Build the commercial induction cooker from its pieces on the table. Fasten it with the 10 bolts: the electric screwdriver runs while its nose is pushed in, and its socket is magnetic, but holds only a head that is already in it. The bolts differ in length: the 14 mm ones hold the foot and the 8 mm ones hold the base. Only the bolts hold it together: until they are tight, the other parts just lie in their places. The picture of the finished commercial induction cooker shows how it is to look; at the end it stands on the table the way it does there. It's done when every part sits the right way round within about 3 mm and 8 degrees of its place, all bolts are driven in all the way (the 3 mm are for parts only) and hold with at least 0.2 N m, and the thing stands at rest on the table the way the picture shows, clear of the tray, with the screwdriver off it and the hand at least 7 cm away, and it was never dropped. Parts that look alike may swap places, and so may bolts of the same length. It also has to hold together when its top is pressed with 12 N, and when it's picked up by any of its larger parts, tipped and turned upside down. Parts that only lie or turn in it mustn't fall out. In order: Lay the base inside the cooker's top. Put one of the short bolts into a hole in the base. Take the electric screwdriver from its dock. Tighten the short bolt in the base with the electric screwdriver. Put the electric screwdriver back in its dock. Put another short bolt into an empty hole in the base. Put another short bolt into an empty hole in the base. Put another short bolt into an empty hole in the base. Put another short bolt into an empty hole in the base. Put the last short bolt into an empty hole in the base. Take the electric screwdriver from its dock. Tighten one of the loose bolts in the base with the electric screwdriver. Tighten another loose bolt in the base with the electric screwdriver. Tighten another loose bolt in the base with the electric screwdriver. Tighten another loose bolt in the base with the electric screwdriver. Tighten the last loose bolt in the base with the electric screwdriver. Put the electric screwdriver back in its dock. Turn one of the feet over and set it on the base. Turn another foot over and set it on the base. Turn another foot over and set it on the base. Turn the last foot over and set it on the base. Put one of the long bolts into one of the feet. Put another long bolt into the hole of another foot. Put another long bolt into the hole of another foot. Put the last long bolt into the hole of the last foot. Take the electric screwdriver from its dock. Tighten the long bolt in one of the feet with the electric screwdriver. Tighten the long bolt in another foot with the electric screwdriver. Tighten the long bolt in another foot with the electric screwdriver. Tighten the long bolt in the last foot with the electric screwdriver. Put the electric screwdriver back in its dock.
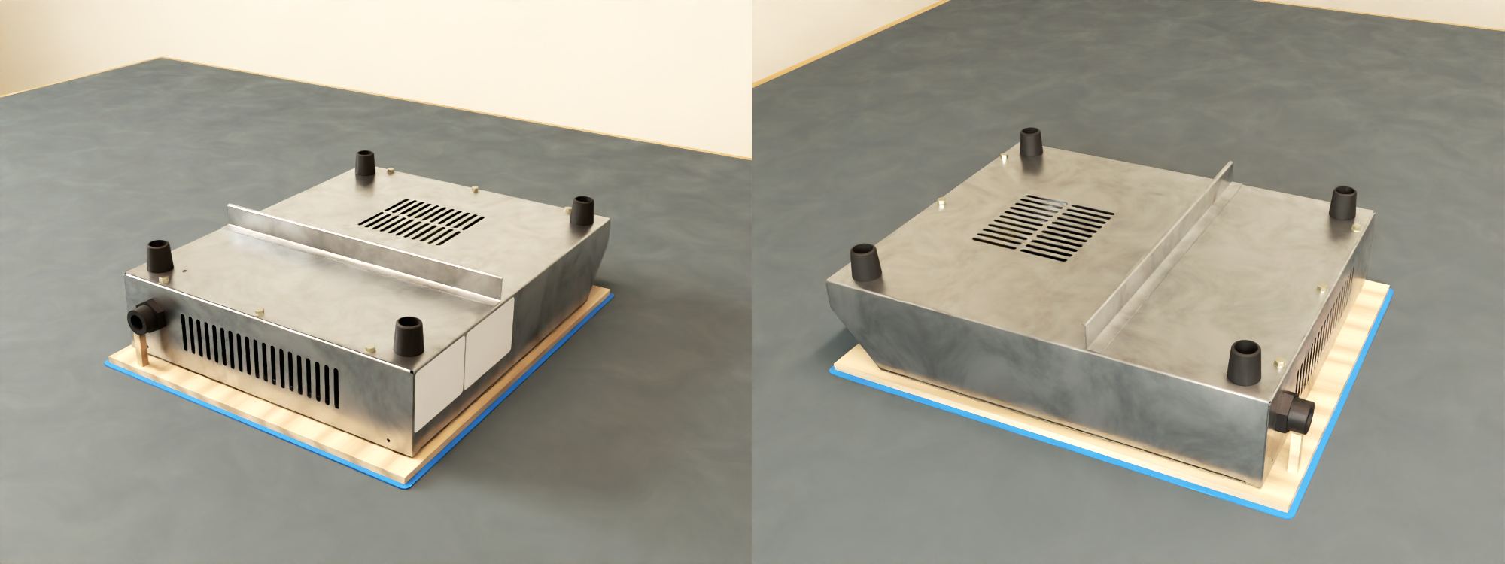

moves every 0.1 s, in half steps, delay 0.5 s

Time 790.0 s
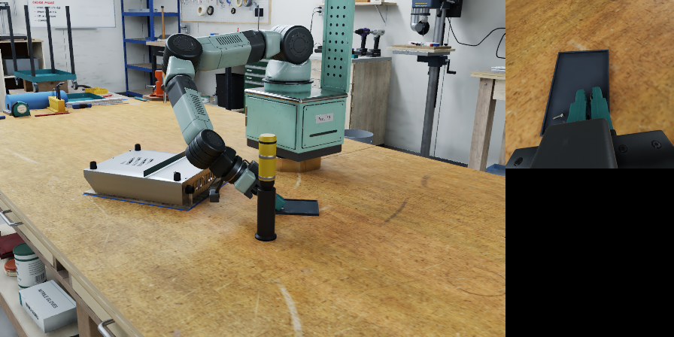C516 R520607540579561509511500401009e453524598

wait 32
R500494500
R500486500
R497464502
R489446509500500503500
R467434523499506508500
R448434538499510511500
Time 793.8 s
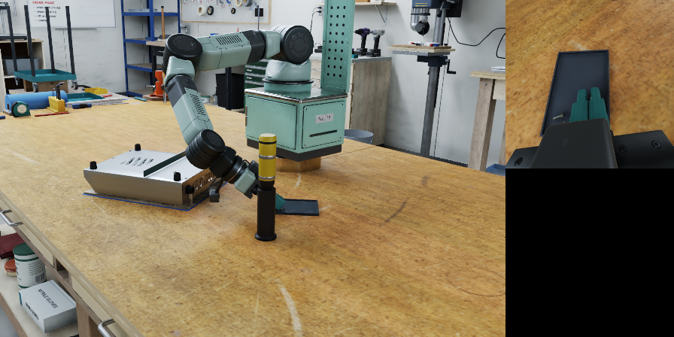C516 R520607540579561509511500401006e453524598

R430442550500514516500
R422452556500516520500
R417462560500518523500
R417468562501520524500
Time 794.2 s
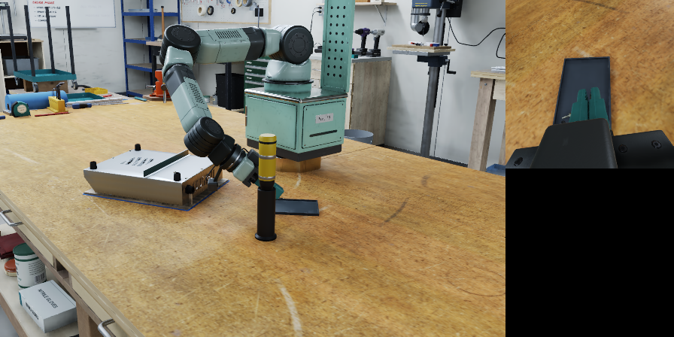C516 R518599542577563508510500401006e451518600

R415474564503520526500
R414480562504520525500
R413484561504520525500
R413486561506520523500
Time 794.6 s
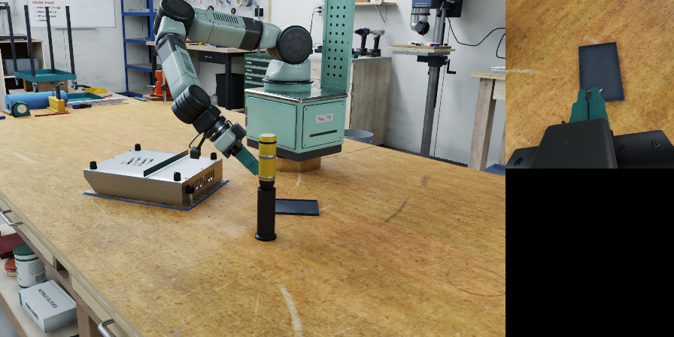C516 R502587553568574498498500400006e445495618

R414488562507520525500
R415492564507520525500
R414494565507520525500
R411494565508520524500
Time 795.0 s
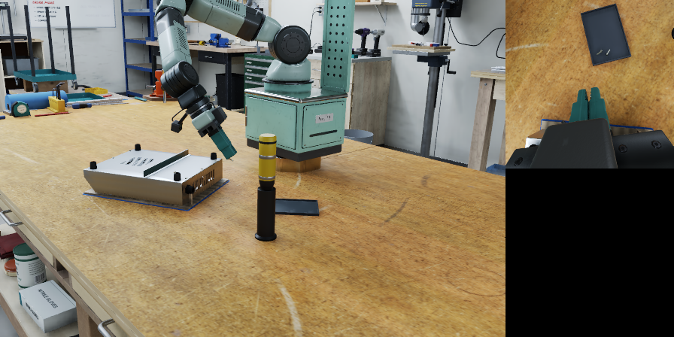C516 R486583565555583491484500401006e446481629

R410494563511520524500
R410496563511520524500
R411498565511520524500
R414500565510520523500
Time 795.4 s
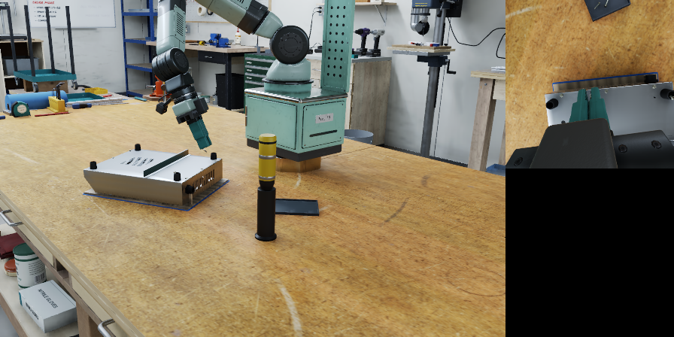C516 R468581578538592488470500405006e451468640

R412502566513520523500
R414506565514520522500
R416510561514520522500
R423512557512518519500
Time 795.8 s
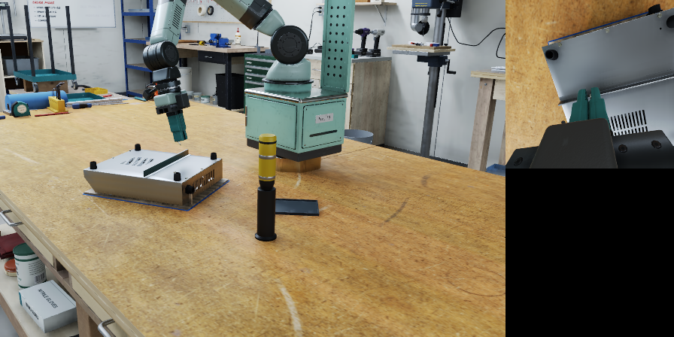C516 R450580591520598491456500410006e456460645

R436516548511514514500
R448518538509510511500
R467518523506506508500
R481516512
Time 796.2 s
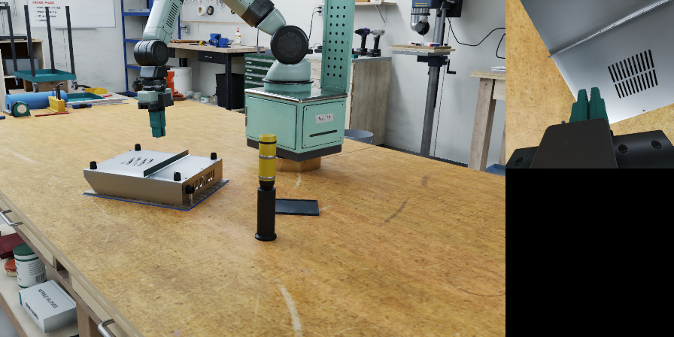C516 R431580605504600498444500417006e459456645

R492510503
R498504501
hold
hold
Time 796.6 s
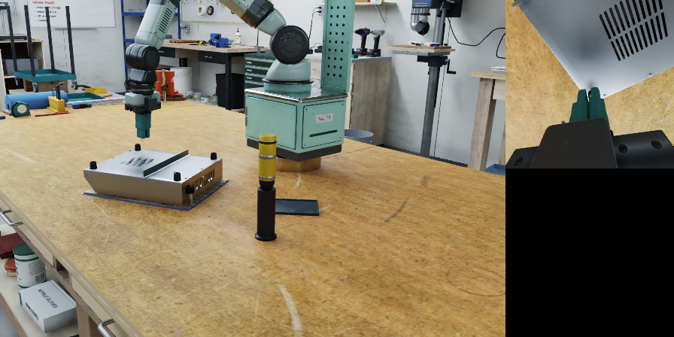C516 R419584614494600505436500423006e458458643

hold
hold
hold
hold
hold
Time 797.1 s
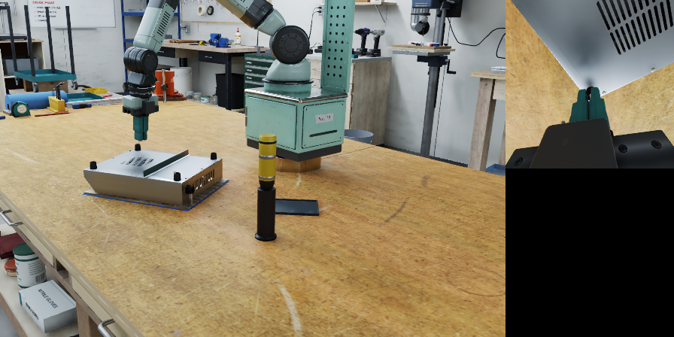C516 R417585615493600506436500423006e457460642

hold
R497502502
R494504505
R491504507
R492504506
R494506505
R497510502
R498512501
R502510499
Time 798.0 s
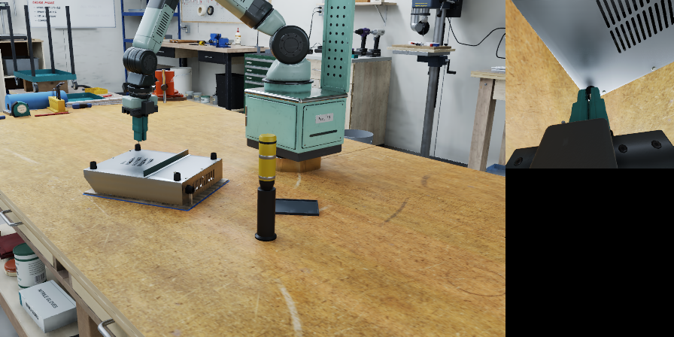C516 R417586616493600506436500423006e456460642

R500508500
R500506500
R500504500
hold
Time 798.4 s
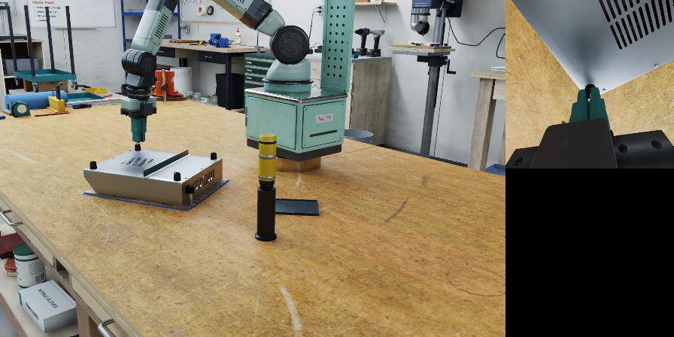C516 R416588617493600506436500423006e455461643

R499502498
R499502498
hold
hold
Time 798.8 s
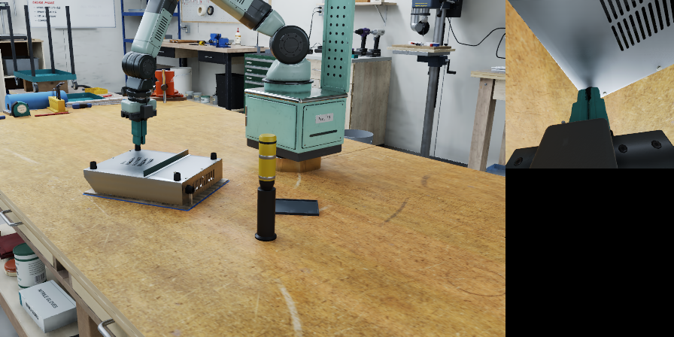C516 R416589617493600506436500423006e454463642

hold
hold
hold
R500502500500500500514
R500502500500500500505
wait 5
R500500500
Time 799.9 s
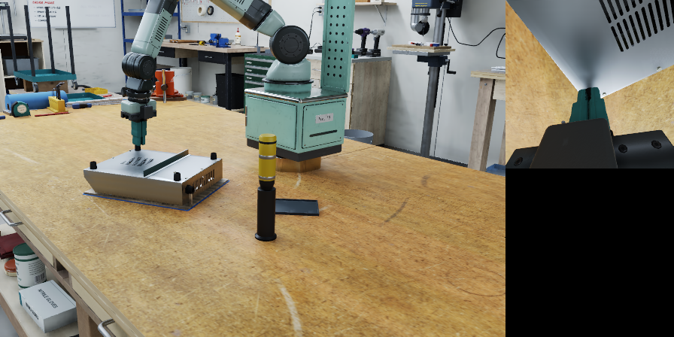C516 R415589616493600506436500423006e454463642

hold
R500496500
R500492500500500500509
R500488500
R500484500
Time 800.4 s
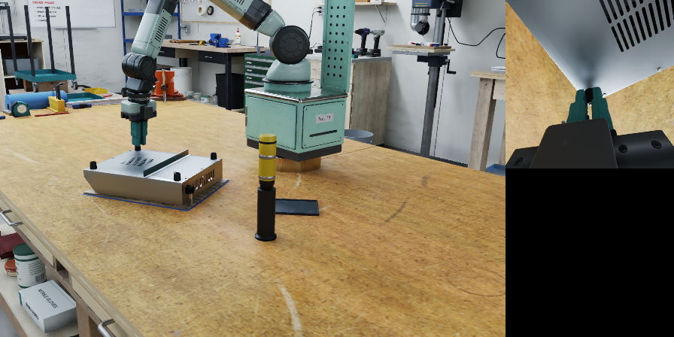C516 R416590616493600506436500423011e454463642

R501486502
hold
hold
hold
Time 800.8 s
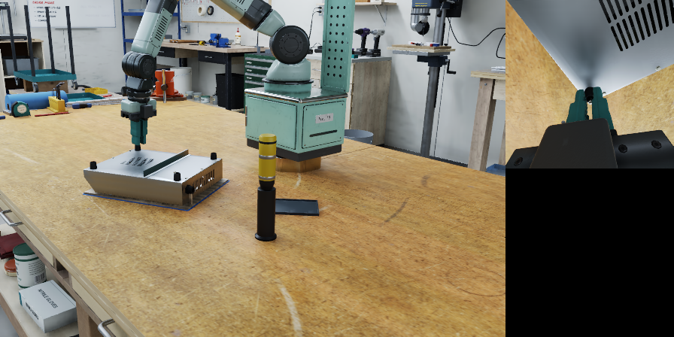C516 R416589616493600506436500423018e454463642

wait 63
R502500499500502500491
R505494496500504500500
R511486491500508500500
R525482483499522498500
R537482476498536497500
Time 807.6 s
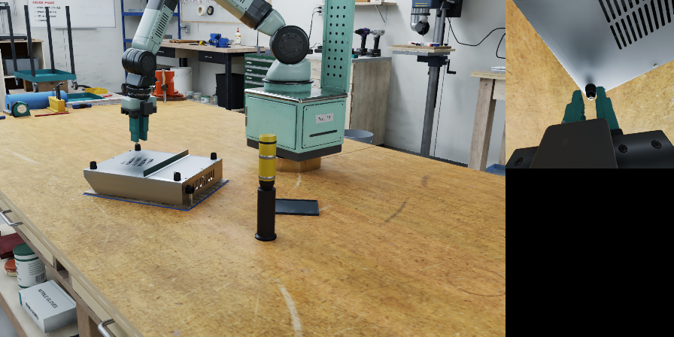C516 R416587617493600506436500423020e456461643

R548484470498548497500
R553486467496556498500
R554492465496558498500
R550494466496556498500
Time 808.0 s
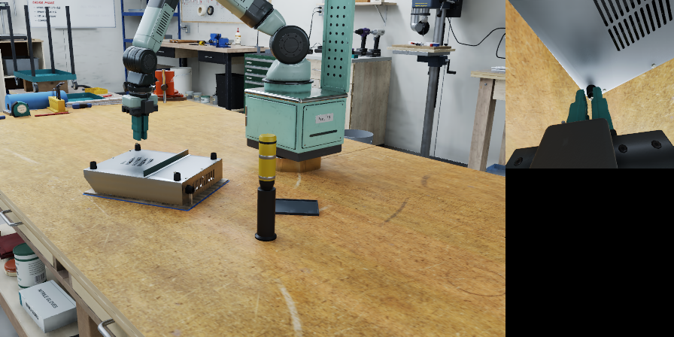C516 R417585615493600506432500426011e457460642

R548496467496556498500
R550496466496558498500
R549498469496556498500
R549498469494558499500
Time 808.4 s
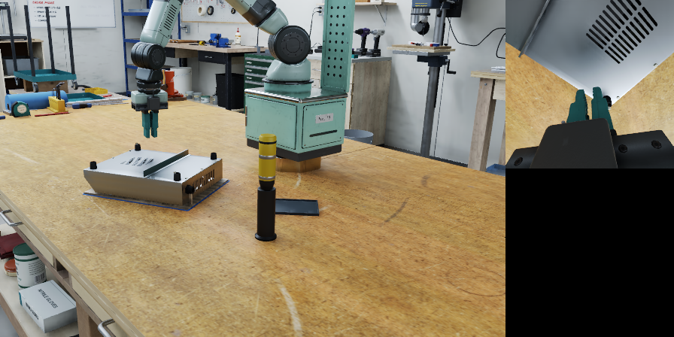C516 R427582609497600505411500455011e461455636

R549500469494556499500
R554500468496558501500
R551500468496556501500
R551500465496558501500
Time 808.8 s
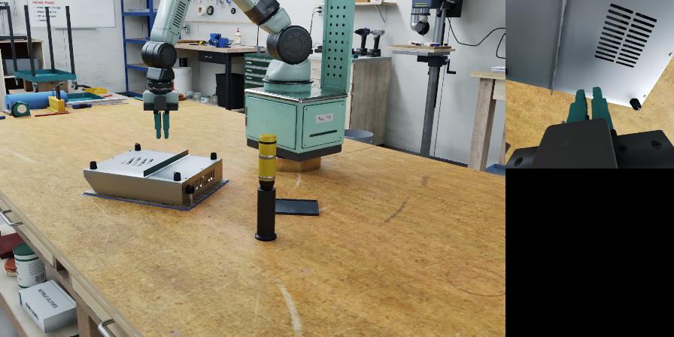C516 R438581602500600503400500495011e467452629

R550500466497558502500
R550500466497556502500
R549502469495556504500
R549504469495556504500
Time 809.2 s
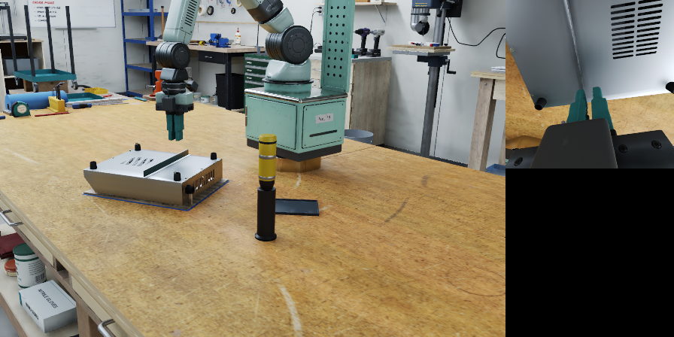C516 R448581596500600499406500535011e473449621

R551504468498556504500
R551506468498556504500
R551506468498556504500
R549506469498556504500
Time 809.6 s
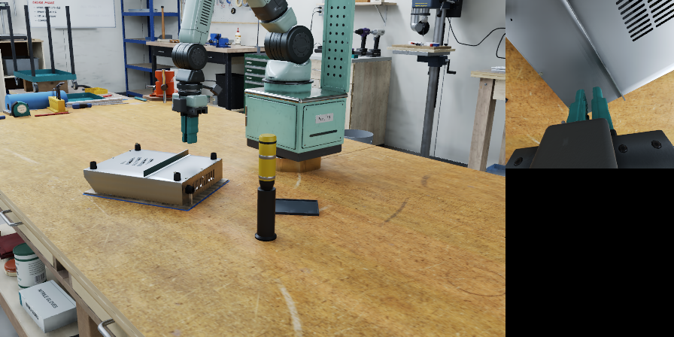C516 R459581589497600497429500570011e482447612

R552508469498558504500
R551510471500558503500
R549510469501556504500
R551510465501556504500
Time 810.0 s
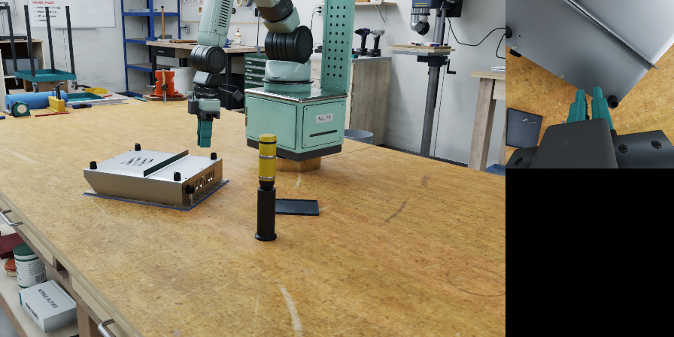C516 R469582582493600497463500593011e493446602

R551512465501556504500
R550512466501558504500
R550514466501556504500
R551516465501556504500
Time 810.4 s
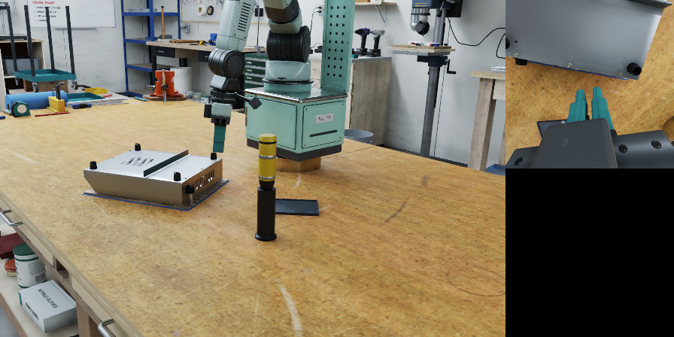C516 R480584576490599501504500600011e506448592

R551518465502556503500
R551520465505558503500
R549522469505556503500
R552528469502554503500
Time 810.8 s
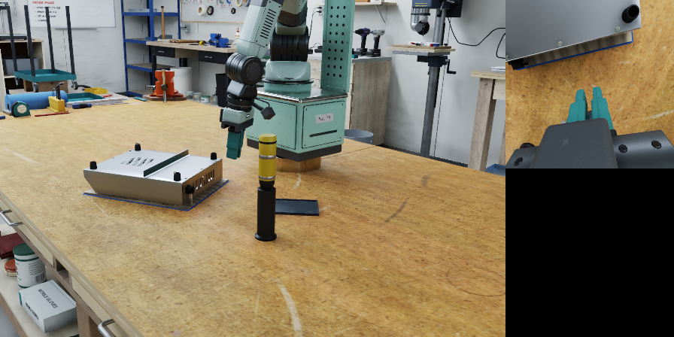C516 R490586569487599506543500590011e524453583

R549536469501552502500
R545542470503548500500
R539548475503538500500
R531550481501526502500
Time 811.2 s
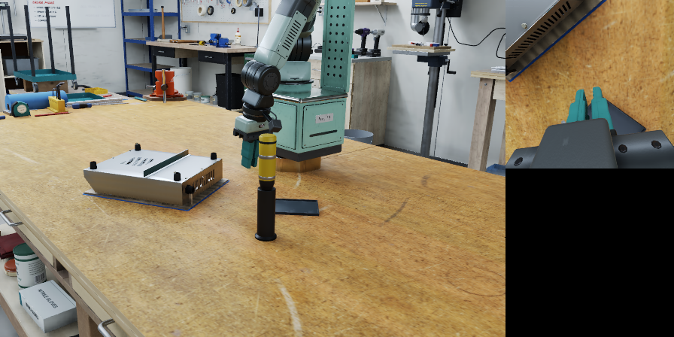C516 R501590561489598514576499565011e542462577

R515542490501514502500
R506530495500506500500
R500516500
hold
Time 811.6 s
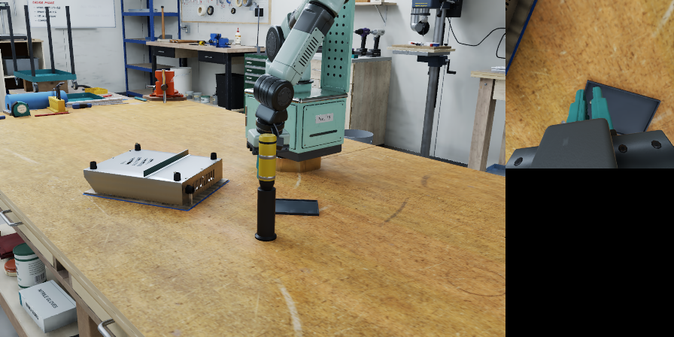C516 R511598555493598519594500534011e553473572

R500500500
hold
hold
hold
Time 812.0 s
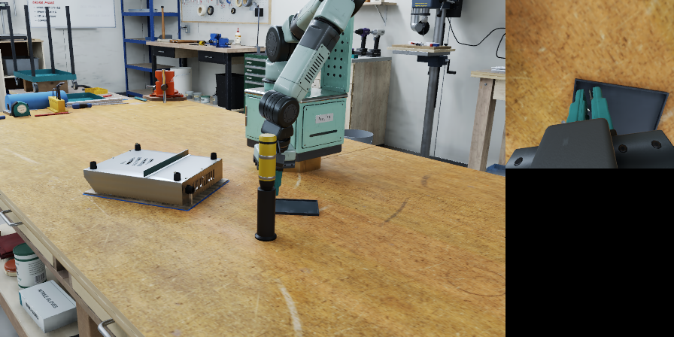C516 R514605553495598521597500525011e556481569

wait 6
R500502500
R500506497
R501512494
R501514494
R500512497
R500508500
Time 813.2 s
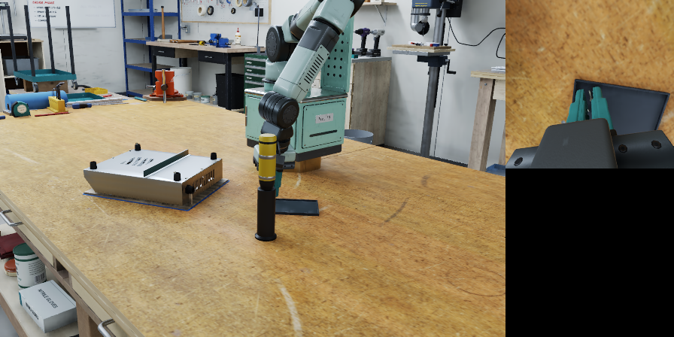C516 R514606553495598521597500525011e555481569

R498506501
R500504500
R500502500
hold
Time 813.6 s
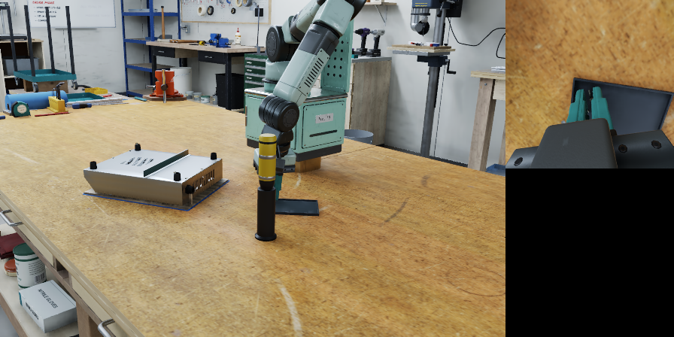C516 R514608553495598521597500525011e555483568

hold
hold
hold
hold
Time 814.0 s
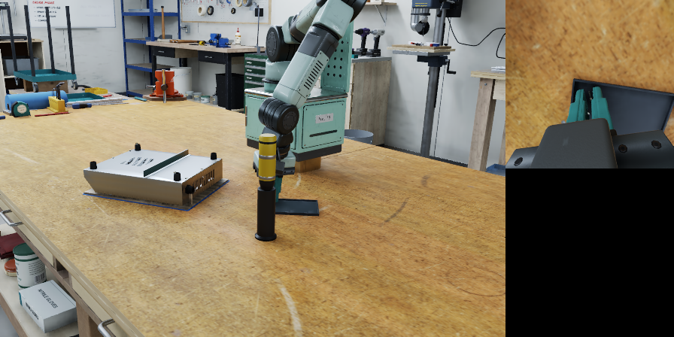C516 R514609553495598521597500525011e555484567

hold
R500500500500500500489
hold
hold
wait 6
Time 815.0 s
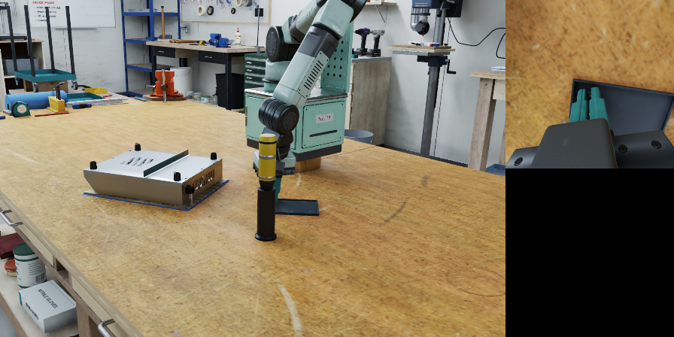C516 R514609553495598521597500525006e555484567

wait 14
R500494500
R500486500
R506472501
R513468500
R528482501
R537502502
R527514502
R513516500
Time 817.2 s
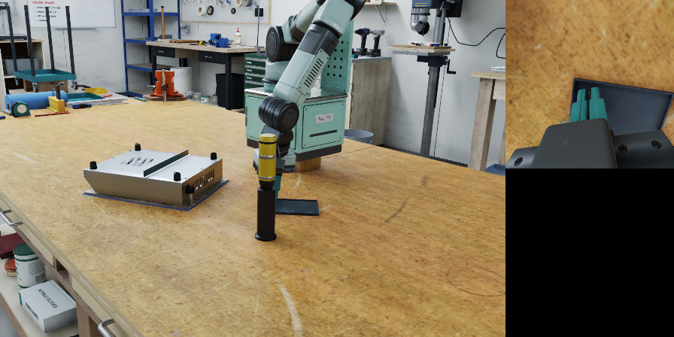C516 R514607553495598520597500525006e555483568

R504510499
hold
hold
hold
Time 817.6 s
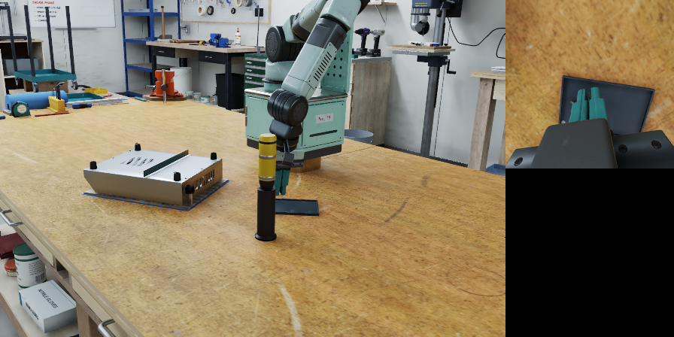C516 R520605553495598521597500525006e559480570

hold
hold
hold
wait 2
R500502500
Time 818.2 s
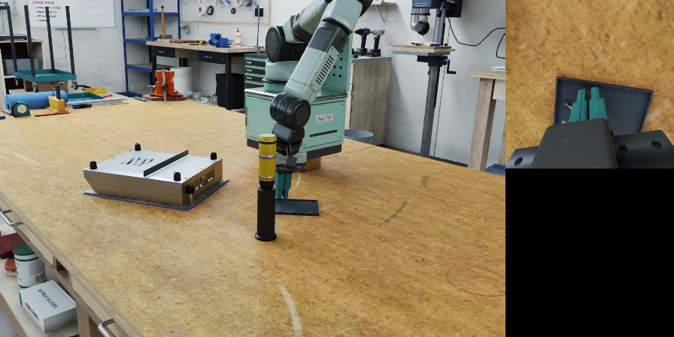C516 R520606553495598521597500525006e560482570

R500508500
R500512500
R500512500
R500510500
R500508500
hold
R498504501
R500500500
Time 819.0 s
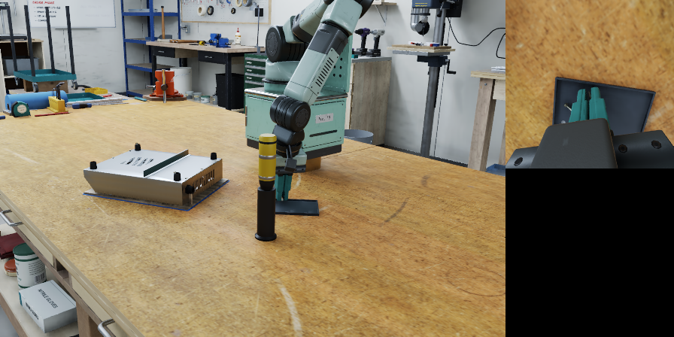C516 R520608553495598521597500525006e559483570

hold
hold
hold
hold
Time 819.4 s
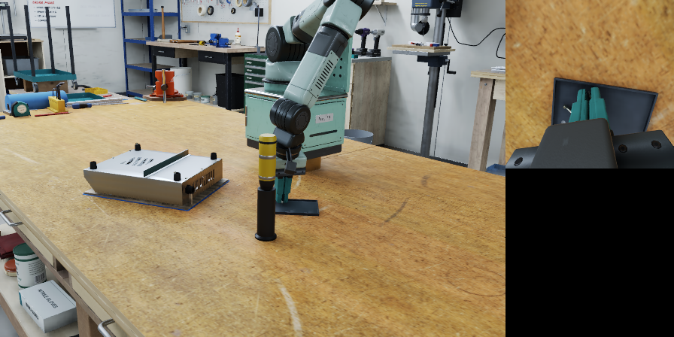C516 R520609553495598521597500525006e559484569

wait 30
R498500501500500500515
R498500501500500500504
hold
hold
R501496502
R503492500
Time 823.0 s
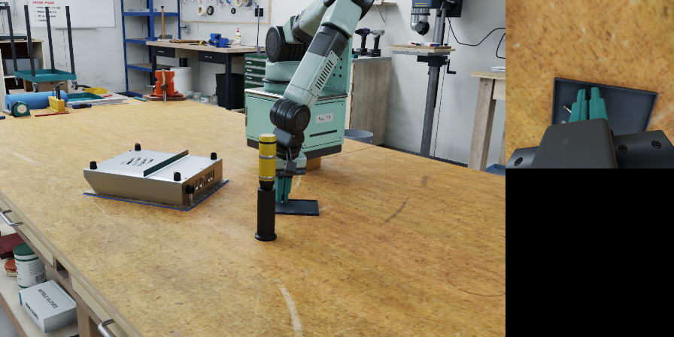C516 R520609553495598521597500525006e559484569

R502486499503500500500
R500480500508500501500
R500482500519500505500
R500490500535500509500
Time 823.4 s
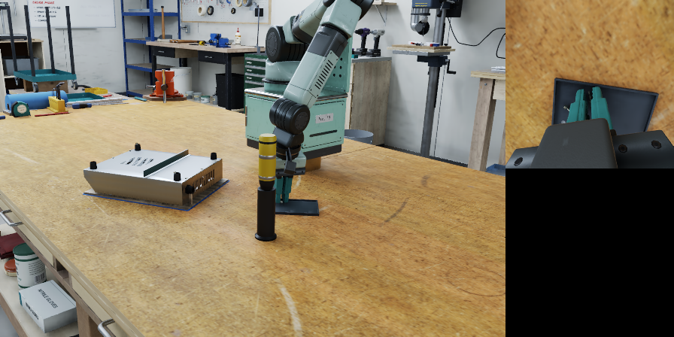C516 R520609553495598521597500525010e559484569

R499494498545500513500
R499494498549500515500
R499496498549500515500
R499498498545500513500
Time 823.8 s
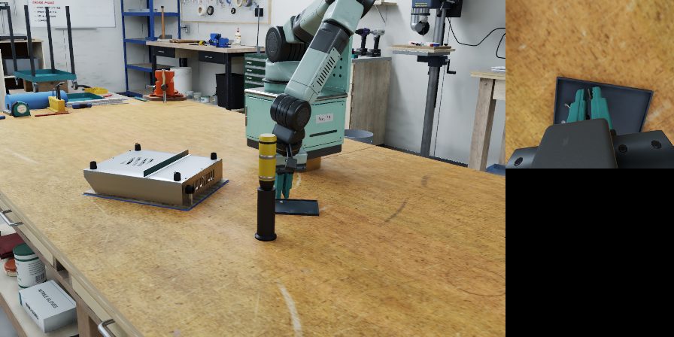C516 R520606553494597524597500525010e560483570

R500498500540500509500
R500496500533500507500
R502496499524500504500
R500496500515500503500
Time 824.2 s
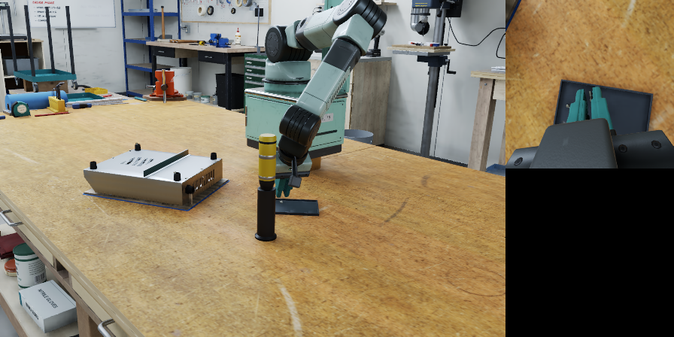C516 R521604553486583553597500525010e566496568

hold
hold
hold
hold
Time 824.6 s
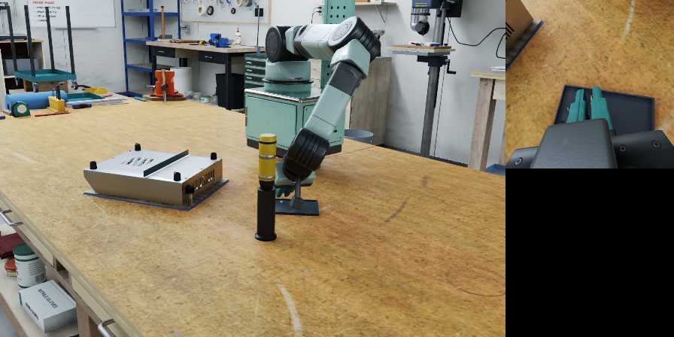C516 R520603552481565574597500525010e563512564

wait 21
R500500500500500500540
R500494500500500500540
R502486499497500500540
R500476497486500495540
R500468497474500493540
R502466499461502490540
